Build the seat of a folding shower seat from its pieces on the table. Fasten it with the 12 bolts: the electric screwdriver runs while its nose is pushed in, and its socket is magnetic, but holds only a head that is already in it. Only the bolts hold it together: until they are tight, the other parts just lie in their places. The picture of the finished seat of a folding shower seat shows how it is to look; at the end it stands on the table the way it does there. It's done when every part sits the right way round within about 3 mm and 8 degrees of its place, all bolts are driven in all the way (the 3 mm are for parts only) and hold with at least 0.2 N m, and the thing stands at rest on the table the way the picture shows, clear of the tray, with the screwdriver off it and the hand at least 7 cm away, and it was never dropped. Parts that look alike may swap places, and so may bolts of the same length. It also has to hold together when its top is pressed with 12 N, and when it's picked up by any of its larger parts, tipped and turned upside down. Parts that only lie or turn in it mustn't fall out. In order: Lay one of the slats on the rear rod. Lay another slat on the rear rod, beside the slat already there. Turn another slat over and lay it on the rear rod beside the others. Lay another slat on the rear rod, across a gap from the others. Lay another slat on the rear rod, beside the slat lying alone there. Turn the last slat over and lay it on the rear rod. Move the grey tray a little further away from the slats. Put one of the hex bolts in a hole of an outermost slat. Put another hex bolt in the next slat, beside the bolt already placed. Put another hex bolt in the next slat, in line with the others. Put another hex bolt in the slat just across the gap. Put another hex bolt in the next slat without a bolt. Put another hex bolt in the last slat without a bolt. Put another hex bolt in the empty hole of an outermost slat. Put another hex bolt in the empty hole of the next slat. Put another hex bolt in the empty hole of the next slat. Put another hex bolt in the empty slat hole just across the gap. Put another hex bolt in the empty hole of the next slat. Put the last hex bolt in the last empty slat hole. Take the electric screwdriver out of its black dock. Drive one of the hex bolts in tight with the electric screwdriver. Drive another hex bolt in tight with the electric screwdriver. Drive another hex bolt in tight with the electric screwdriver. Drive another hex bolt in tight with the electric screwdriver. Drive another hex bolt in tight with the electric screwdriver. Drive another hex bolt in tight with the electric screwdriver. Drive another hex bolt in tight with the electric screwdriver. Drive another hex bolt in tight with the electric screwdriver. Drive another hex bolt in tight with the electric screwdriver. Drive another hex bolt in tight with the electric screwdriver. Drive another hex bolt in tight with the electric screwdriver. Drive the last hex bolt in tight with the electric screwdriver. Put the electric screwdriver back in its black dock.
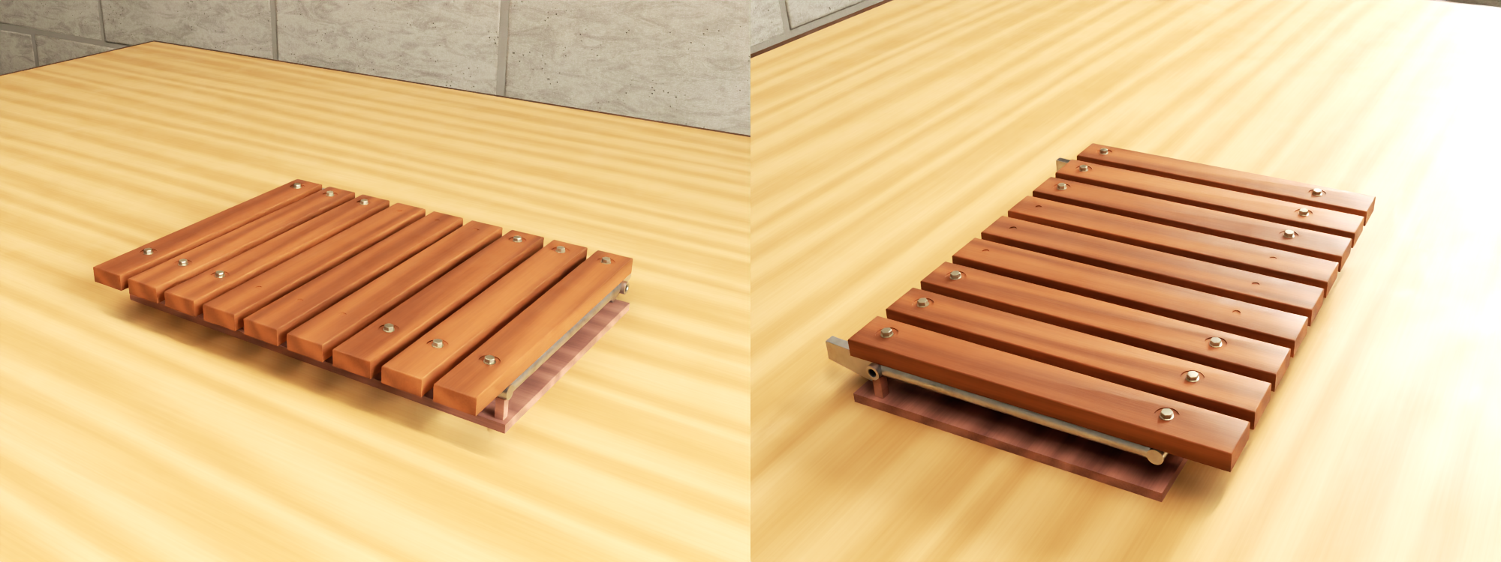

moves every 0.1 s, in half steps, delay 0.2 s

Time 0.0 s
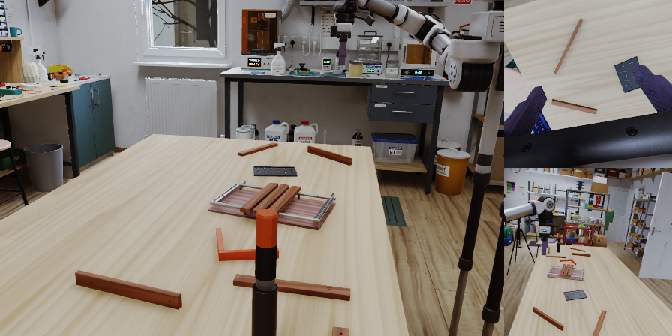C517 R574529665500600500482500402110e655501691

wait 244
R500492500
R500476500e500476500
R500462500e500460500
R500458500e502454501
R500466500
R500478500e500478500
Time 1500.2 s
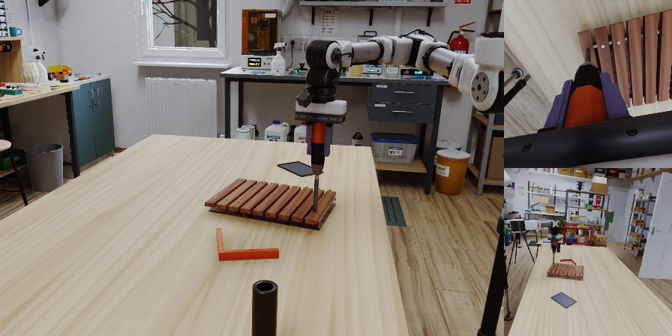C517 R538572522500600500407500537030e609513578

R500506500
hold
R498506499
hold
R500506500
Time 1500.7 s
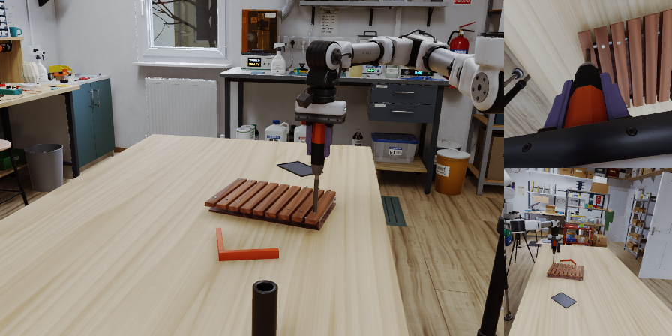C517 R538573522500600500407500537030e608513578

hold
R500506500
hold
hold
R500506500
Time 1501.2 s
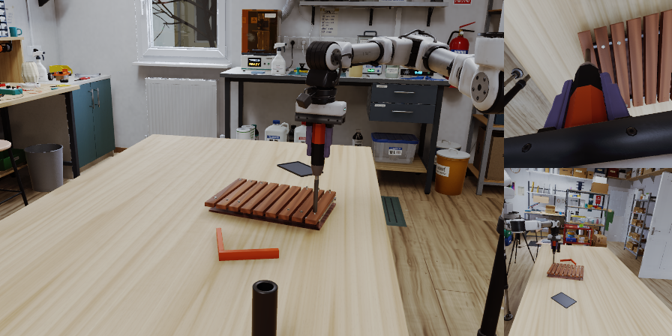C517 R538573522500600500407500537030e608513578

hold
R500506500
hold
hold
R498506499
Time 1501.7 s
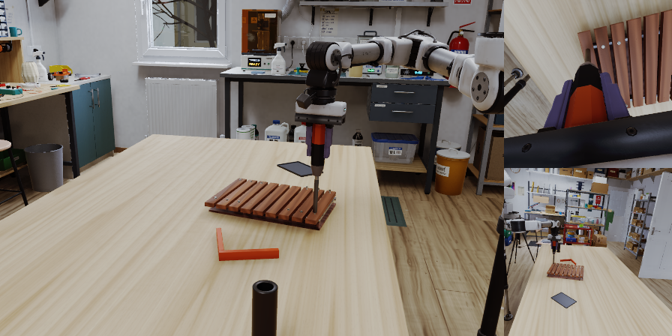C517 R538573522500600500407500537030e608513578

hold
R500506500
hold
R500506500
hold
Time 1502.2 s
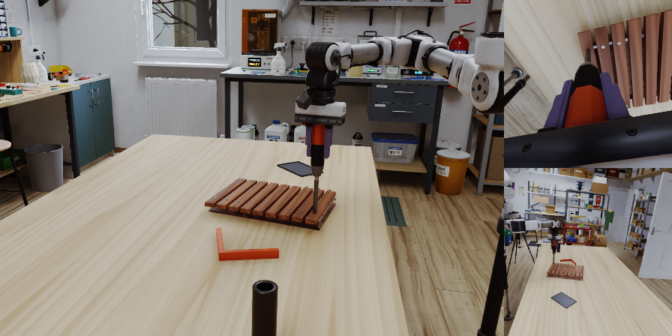C517 R537573522500600500407500537030e608514578

hold
hold
R500506500
hold
R500508500
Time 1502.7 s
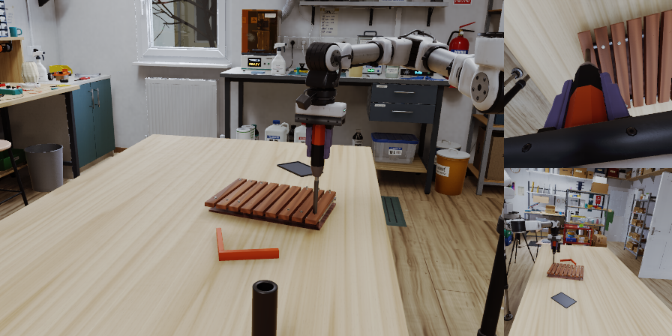C517 R537573522500600500407500537030e608514578

hold
hold
hold
R502506501
hold
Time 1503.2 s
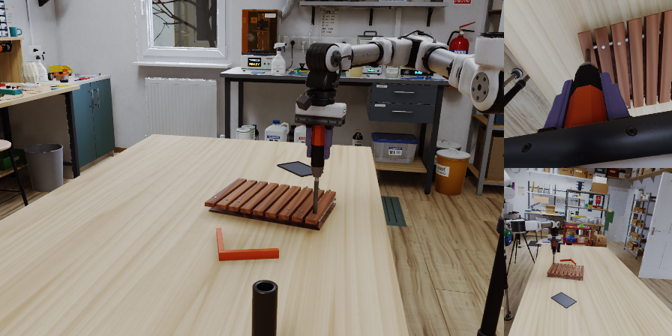C517 R537574522500600500407500537030e608514578

R499508502
hold
hold
hold
hold
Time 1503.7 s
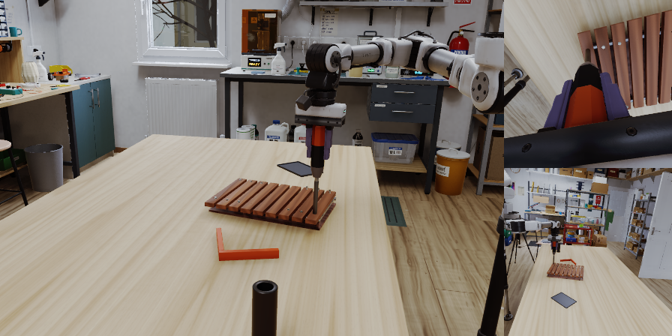C517 R537574522500600500407500537030e608514578

R500506500
hold
hold
hold
hold
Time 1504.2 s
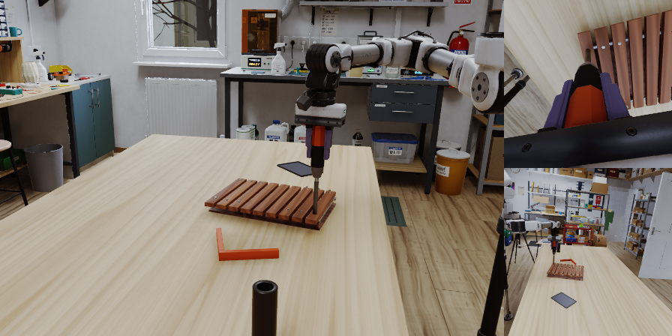C517 R537574522500600500407500537030e608514578

hold
hold
hold
hold
hold
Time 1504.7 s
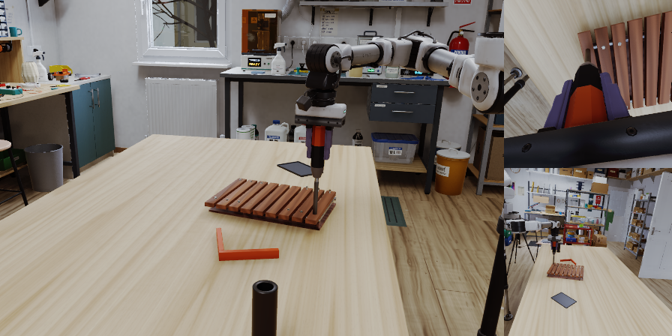C517 R538574522500600500407500537030e608514578

hold
hold
hold
hold
hold
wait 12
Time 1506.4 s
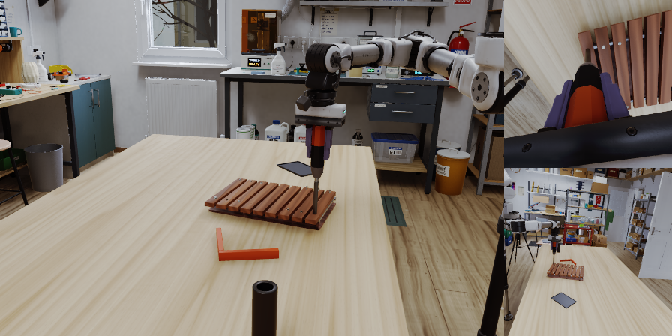C517 R537574522500600500407500537030e608514578

hold
hold
hold
hold
hold
hold
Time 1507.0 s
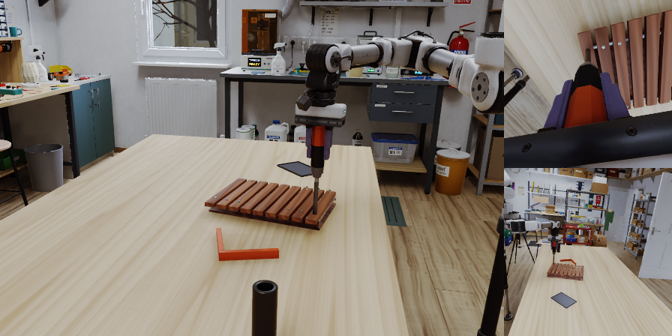C517 R537574522500600500407500537030e608514578

hold
hold
hold
hold
hold
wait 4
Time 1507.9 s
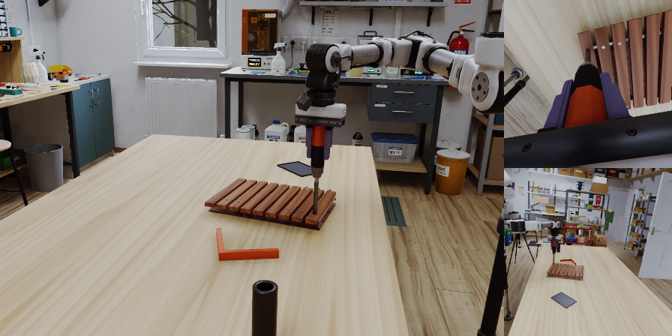C517 R537574522500600500407500537030e608514578

hold
hold
hold
hold
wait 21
R500504500
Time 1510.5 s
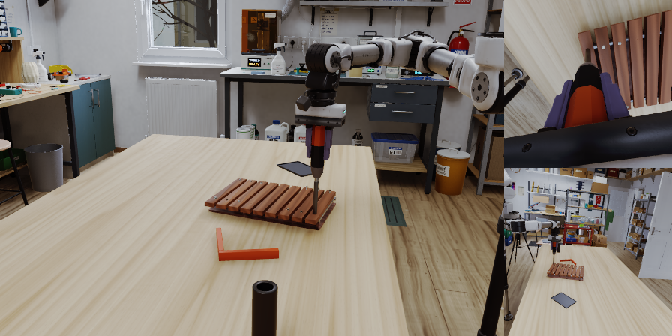C517 R537574522500600500407500537030e608514578

R500500500
R500496500
R500490500
R502482504
R505474511
R509474529
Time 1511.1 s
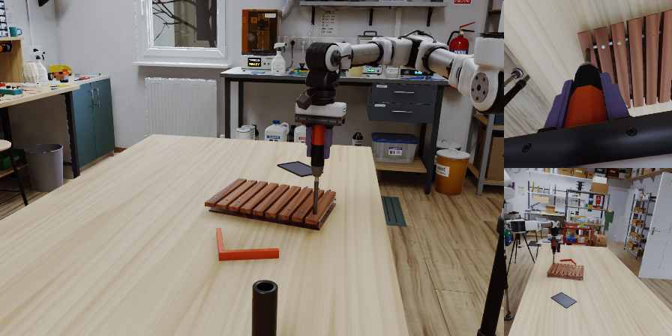C517 R538571522500600500407500537030e609513578

R516480549
R527486574500502500500
R537490592
R540492601
R537494602
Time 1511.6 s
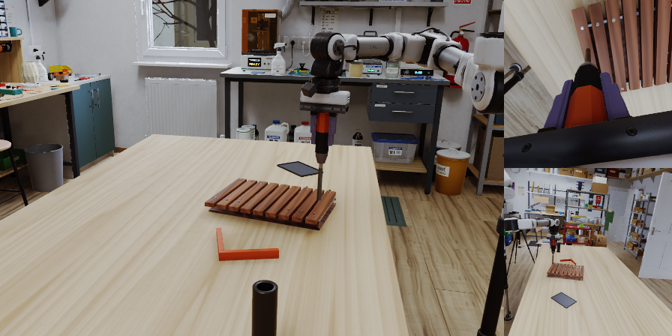C517 R544568540500600500407500538030e624512580

R535494595
R533492581
R525494558
R516498536
R507498518
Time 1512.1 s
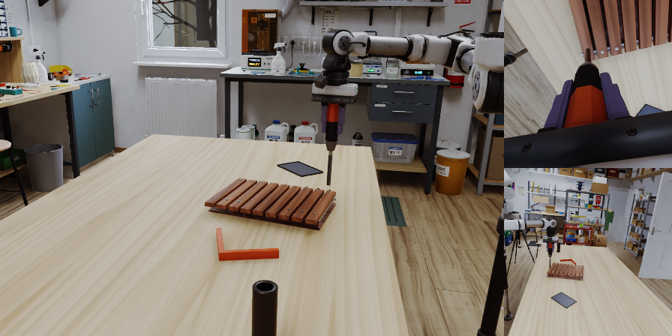C517 R552566560500600500407500537030e641514579

hold
hold
hold
hold
hold
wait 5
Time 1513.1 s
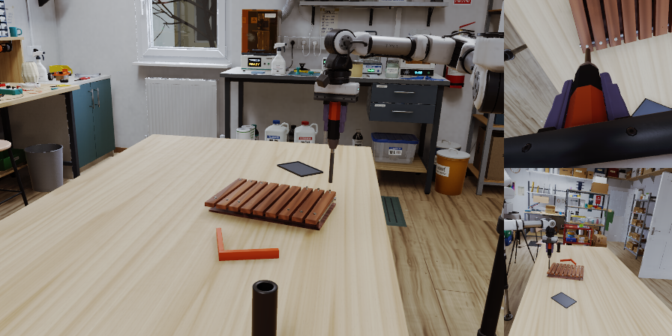C517 R553566563500600500407500537030e642514579

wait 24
R500500500
R501502498
R500504497
R499506494
R499506494
R498506496
R498506499
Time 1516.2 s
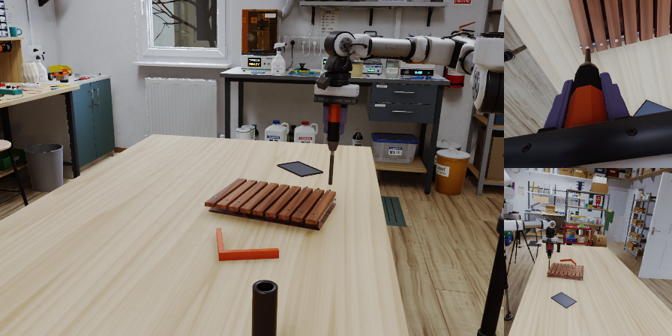C517 R553568562500600500407500537030e642515579

R500508500
R503508500
R501508498
R500506500
hold
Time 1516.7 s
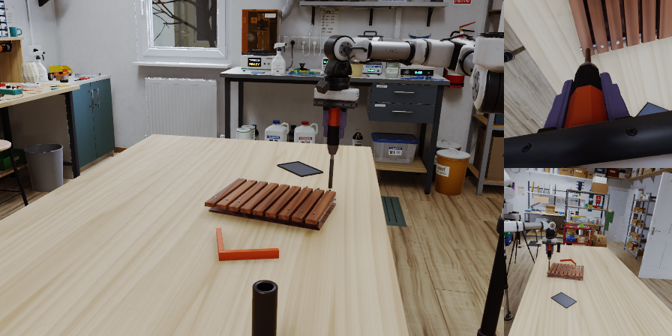C517 R553571561500600500407500537030e642516579

R502500501
hold
hold
R499498502
hold
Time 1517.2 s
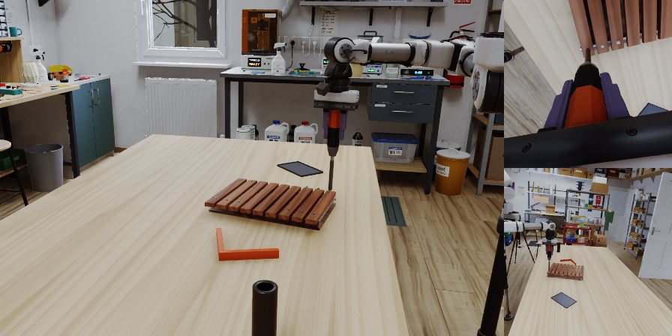C517 R553571562500600500407500538030e642517579

R498500499
hold
R501498498
R502498501
hold
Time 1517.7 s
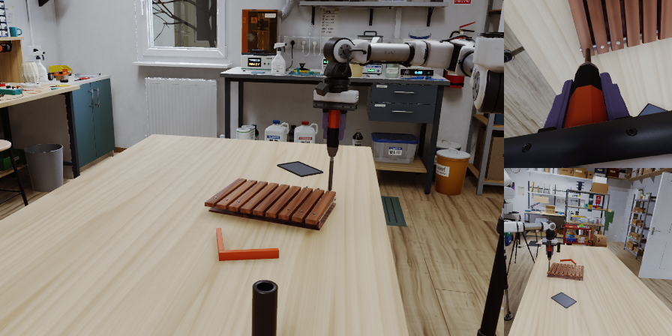C517 R553572562500600500407500537030e642517579

hold
R500500500
R501500498
R500500497
R501502496
R501502498
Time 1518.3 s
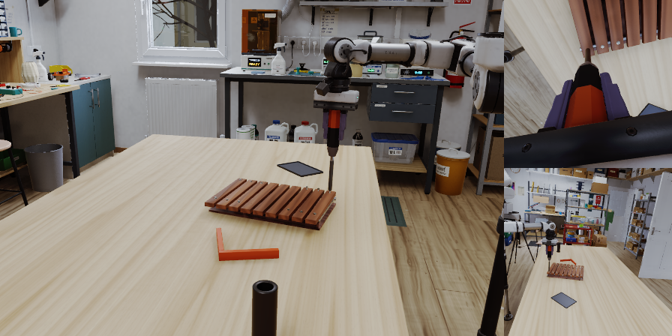C517 R553572562500600500407500538030e642517579

hold
hold
R501502498
hold
hold
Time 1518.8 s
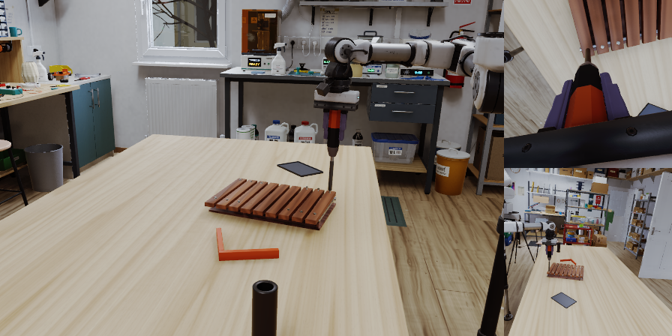C517 R553572561499600500407499538030e642517579

hold
hold
hold
hold
hold
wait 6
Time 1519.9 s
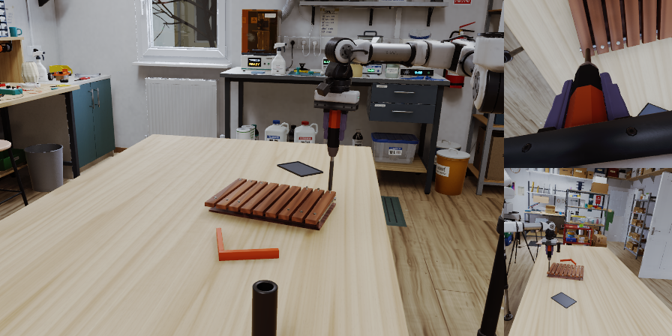C517 R553572561499600501407499538030e642517579

hold
hold
hold
hold
hold
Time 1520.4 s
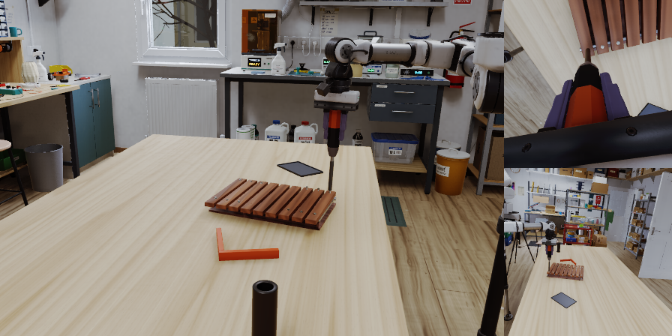C517 R553572561499600501407499538030e642517579

hold
R500500500
hold
hold
hold
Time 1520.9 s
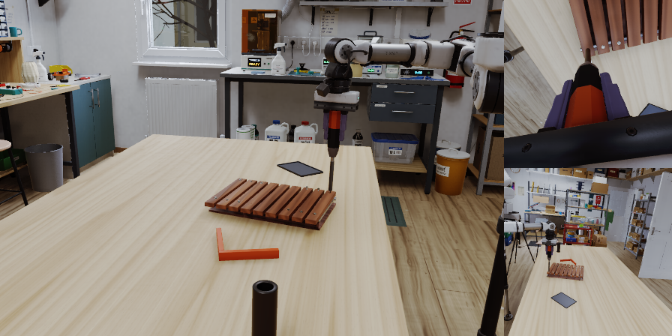C517 R553572561500600500407500537030e642517579

hold
hold
hold
hold
hold
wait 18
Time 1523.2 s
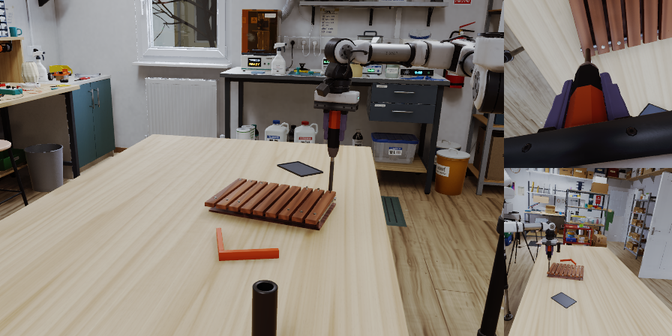C517 R553572561500600500407500537030e642517579

hold
R500502500
hold
R502504501
hold
R499504502
hold
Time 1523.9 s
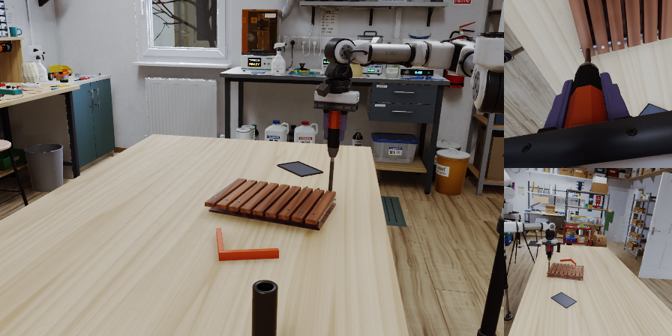C517 R553572561500600500407500537030e642517579

hold
R500504500
hold
hold
hold
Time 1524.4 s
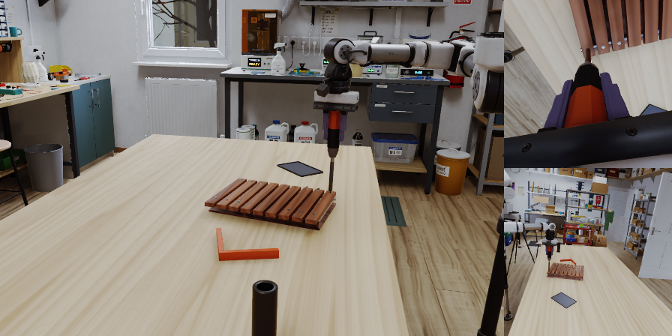C517 R553572561500600500407500537030e642517579

hold
hold
hold
hold
hold
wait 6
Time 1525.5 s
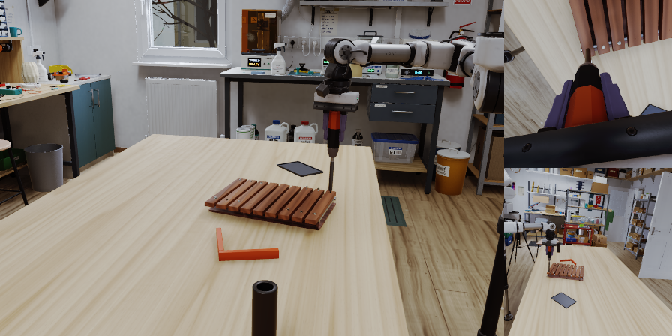C517 R553572561500600500407500537030e642517579

hold
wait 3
R500502500
R500500500
R500498500
R499496502
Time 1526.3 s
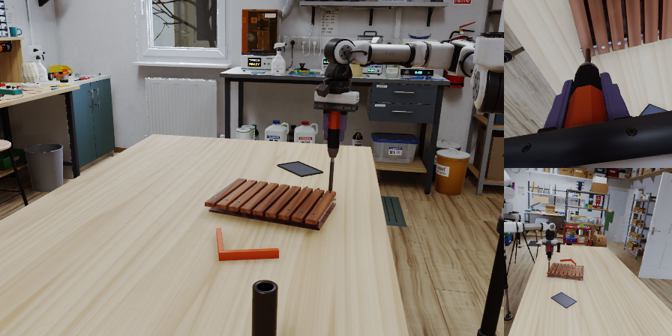C517 R553572561500600500407500537030e642517579

hold
hold
hold
hold
R500498500
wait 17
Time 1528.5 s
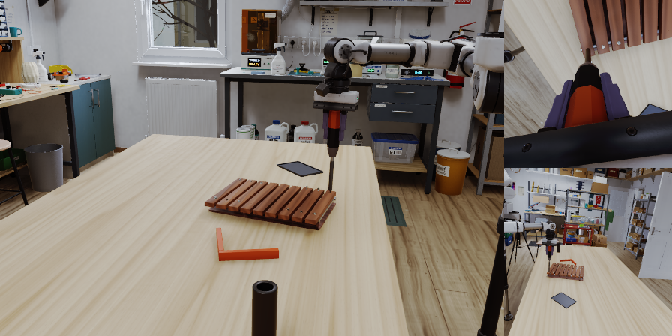C517 R553572562500600500407500537030e642517579

hold
hold
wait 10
R498498499
R500500497
hold
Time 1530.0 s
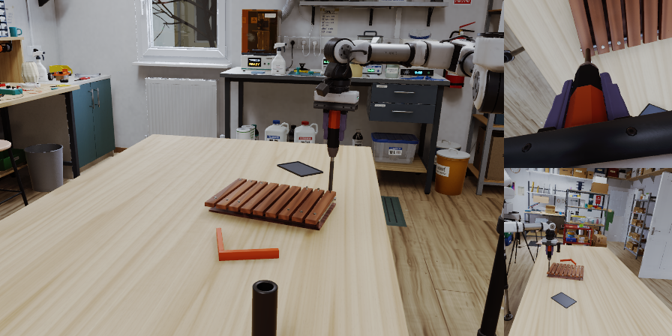C517 R553572561500600500407500538030e642517579

R500502500
hold
R500504500
hold
hold
